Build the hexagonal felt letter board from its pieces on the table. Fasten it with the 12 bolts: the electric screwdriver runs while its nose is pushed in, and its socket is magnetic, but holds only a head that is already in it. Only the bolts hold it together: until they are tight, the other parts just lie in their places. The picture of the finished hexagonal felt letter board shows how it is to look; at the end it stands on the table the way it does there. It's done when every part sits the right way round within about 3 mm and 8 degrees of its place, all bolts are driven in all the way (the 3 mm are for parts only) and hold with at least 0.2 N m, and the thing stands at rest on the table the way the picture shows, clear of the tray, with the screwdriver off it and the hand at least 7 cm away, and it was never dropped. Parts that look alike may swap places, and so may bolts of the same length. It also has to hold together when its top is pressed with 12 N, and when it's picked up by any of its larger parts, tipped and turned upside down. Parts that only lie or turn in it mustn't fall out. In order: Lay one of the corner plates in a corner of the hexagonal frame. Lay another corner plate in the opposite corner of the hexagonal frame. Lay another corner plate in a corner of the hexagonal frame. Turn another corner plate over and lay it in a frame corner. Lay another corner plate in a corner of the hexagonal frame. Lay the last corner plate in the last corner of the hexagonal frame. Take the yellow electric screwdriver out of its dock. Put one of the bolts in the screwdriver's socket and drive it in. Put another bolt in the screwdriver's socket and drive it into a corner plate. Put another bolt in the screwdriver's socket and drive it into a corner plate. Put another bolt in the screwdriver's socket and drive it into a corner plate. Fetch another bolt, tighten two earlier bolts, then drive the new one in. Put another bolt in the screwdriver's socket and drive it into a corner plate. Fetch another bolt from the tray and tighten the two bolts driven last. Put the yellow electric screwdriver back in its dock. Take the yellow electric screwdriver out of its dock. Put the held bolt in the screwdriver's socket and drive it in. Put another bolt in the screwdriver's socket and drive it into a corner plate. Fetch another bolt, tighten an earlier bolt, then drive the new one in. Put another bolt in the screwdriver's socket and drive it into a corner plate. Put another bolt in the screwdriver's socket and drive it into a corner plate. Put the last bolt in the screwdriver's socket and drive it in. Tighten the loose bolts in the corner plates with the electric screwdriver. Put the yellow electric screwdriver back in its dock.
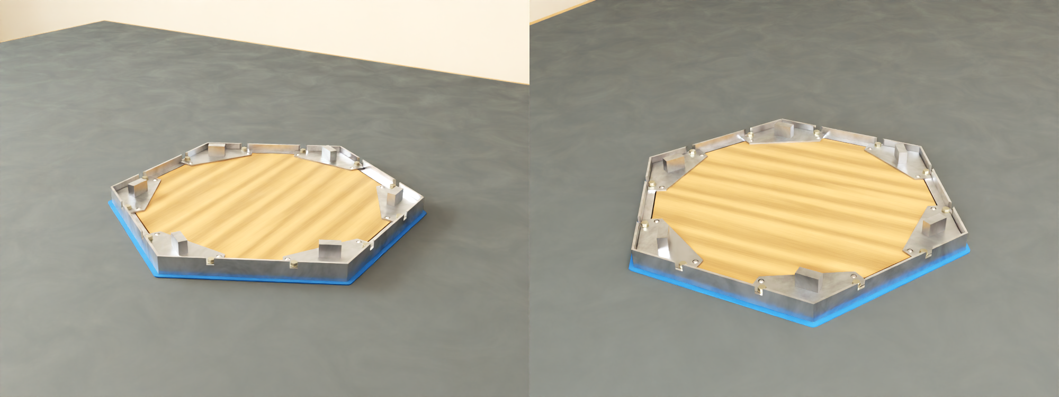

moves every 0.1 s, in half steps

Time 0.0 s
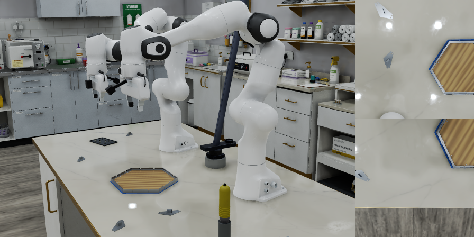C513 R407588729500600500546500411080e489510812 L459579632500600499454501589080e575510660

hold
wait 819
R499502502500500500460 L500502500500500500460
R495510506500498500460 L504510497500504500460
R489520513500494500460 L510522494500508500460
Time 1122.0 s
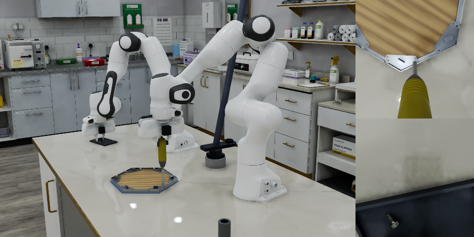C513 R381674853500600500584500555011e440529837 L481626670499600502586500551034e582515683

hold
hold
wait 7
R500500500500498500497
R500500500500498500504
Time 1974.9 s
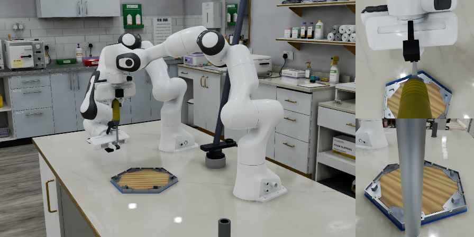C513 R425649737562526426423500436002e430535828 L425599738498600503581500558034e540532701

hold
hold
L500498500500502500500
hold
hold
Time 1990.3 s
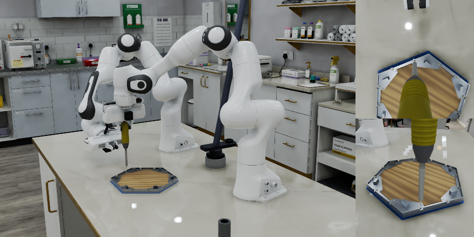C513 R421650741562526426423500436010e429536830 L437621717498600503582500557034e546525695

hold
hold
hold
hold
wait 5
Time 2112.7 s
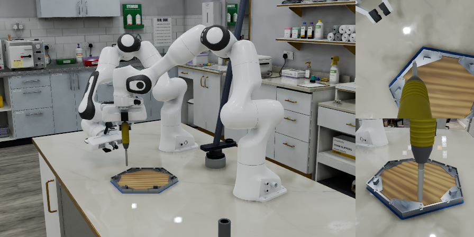C513 R421650741562526426423500436010e429536830 L437622718499600504599500513034e545524692

L500512496e494502499
L499516497
L498514499
L500514500
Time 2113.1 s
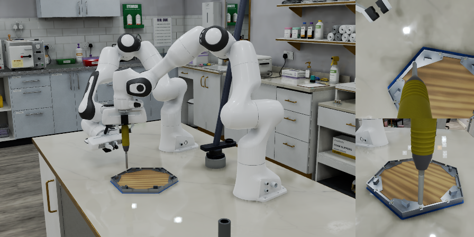C513 R421650741562526426423500436010e430536830 L437625717500600504599500513034e543525693

L501512498
L502510501
L500504500
L500502500
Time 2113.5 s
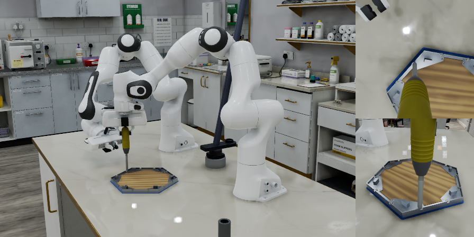C513 R421650741562526426423500436010e430536830 L437628717500600504599500513034e543525694

L498502499
hold
L500500500
L501502498
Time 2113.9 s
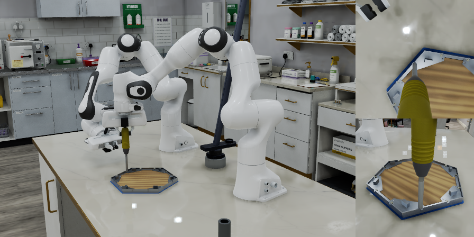C513 R421650741562526426423500436010e429536830 L437628717500600504599500513034e543526694

hold
L500504500
hold
hold
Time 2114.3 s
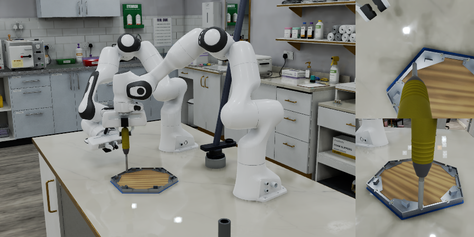C513 R421650741562526426423500436010e429536830 L437628717500600504599500513034e543526694

hold
L500504500
hold
hold
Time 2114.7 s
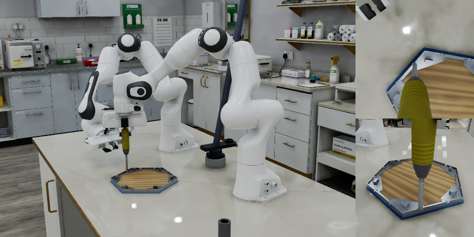C513 R421650741562526426423500436010e429536830 L437629717500600504599500513034e543526695

hold
hold
hold
hold
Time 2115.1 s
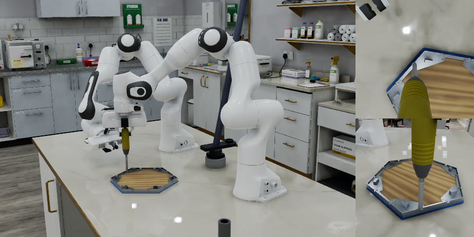C513 R421650741562526426423500436010e429536830 L437629717500600504599500513034e543526695

hold
hold
hold
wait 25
L500502500
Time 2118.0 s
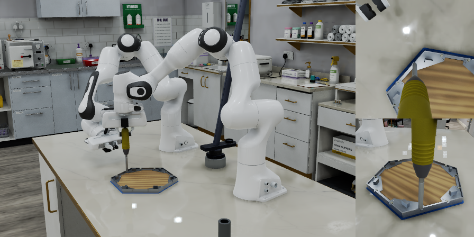C513 R421650741562526426423500436010e429536830 L437629717500600504599500513034e543526695

L500508500
L500514500
L500506500
L500498500
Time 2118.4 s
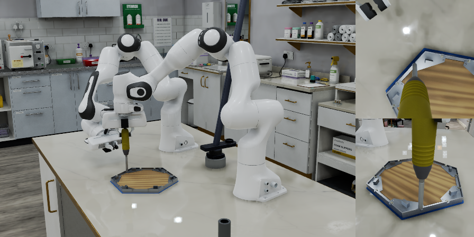C513 R421650741562526426423500436010e430536830 L437629717500600504599500515034e542526695

L502496501
hold
L500500500
hold
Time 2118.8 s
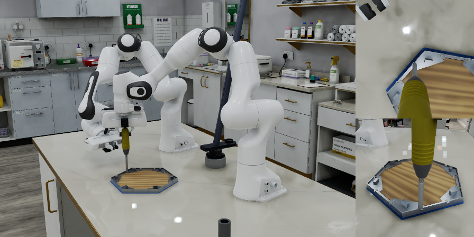C513 R421650741562526426423500436010e429536830 L437629717500600504599500513034e543526695

hold
hold
hold
hold
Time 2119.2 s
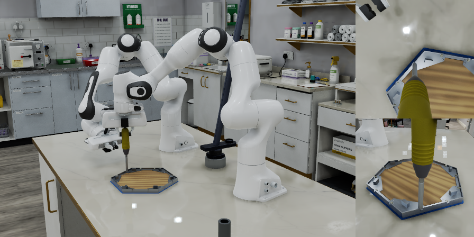C513 R421650741562526426423500436010e429536830 L437629717500600504599500513033e543526695

hold
hold
hold
hold
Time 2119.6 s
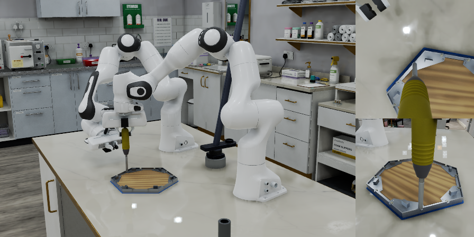C513 R421650741562526426423500436010e429536830 L437629717499600504599500513033e543526695

L500504500
L500502500
hold
hold
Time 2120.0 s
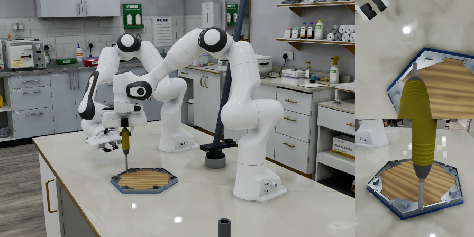C513 R421650741562526426423500436010e429536830 L437629717500600504599500513033e543526695

hold
hold
hold
hold
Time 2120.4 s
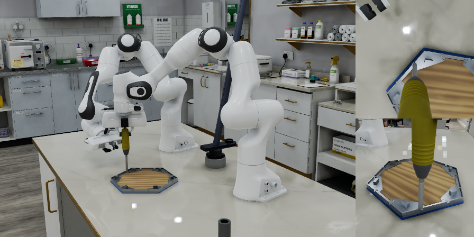C513 R421650741562526426423500436010e429536830 L437629717500600504599500513034e543526695

hold
hold
hold
hold
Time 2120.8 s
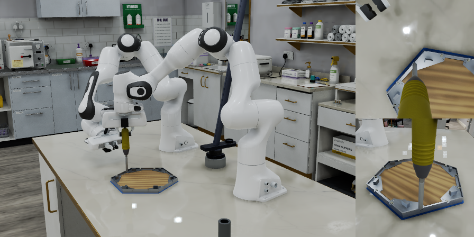C513 R421650741562526426423500436010e429536830 L437628717500600504599500513033e543526695

hold
L500506500
L500512500
hold
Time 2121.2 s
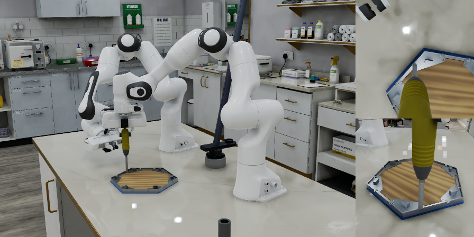C513 R421650741562526426423500436010e429536830 L437629717500600504599500514033e542526695

L503502499
L503496499
L500498500
hold
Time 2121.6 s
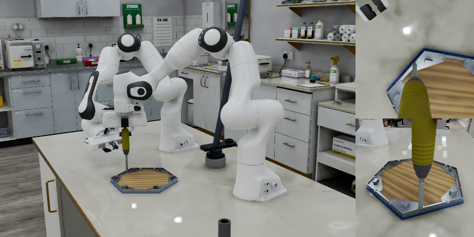C513 R421650741562526426423500436010e429536830 L437628718499600504599500513034e543526695

hold
hold
hold
hold
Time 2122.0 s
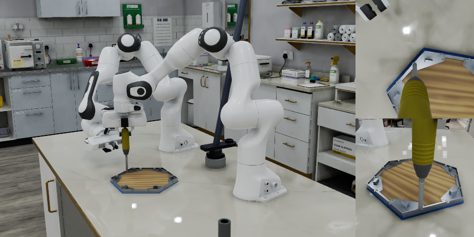C513 R421650741562526426423500436010e429536830 L437628717499600504599500513034e543526695

hold
hold
hold
hold
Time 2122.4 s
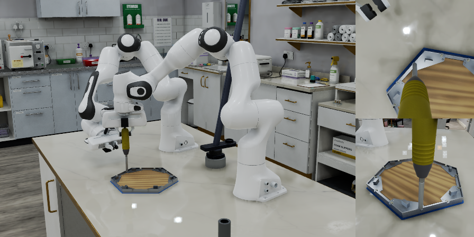C513 R421650741562526426423500436010e429536830 L437628717500600504599500513034e543526695

hold
hold
hold
L500504500
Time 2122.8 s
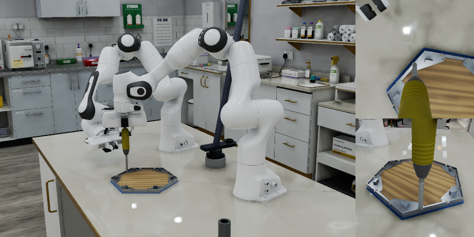C513 R421650741562526426423500436010e429536830 L437628717499600504599500513034e543526695

hold
L500500500
hold
hold
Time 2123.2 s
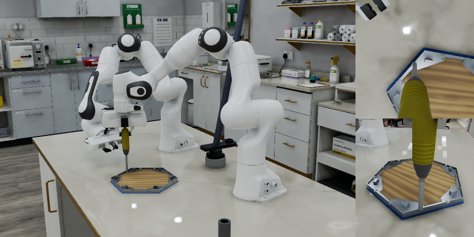C513 R421650741562526426423500436010e429536830 L437628717500600504599500513034e543526695

hold
hold
hold
hold
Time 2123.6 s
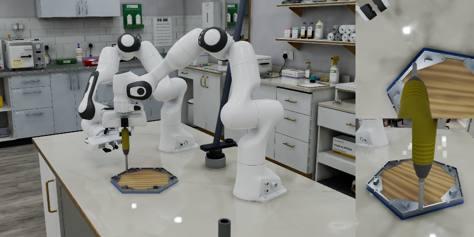C513 R421650741562526426423500436010e429536830 L437628717499600504599500513034e543526695

hold
hold
hold
hold
